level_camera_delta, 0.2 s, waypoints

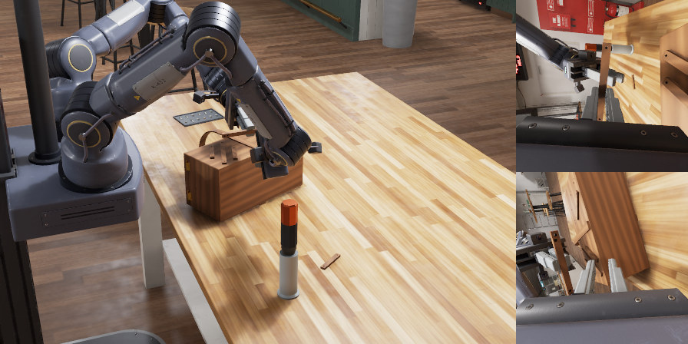R -2 721 1561, -29 50 82, 17 86 -47, 20. L -26 673 1627, 33 27 -91, -8 96 25, 10. Base. Camera 1673, 0 44 90, 100 1 0

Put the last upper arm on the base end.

R502502499496502499506 L500500501501498505490 B500500500
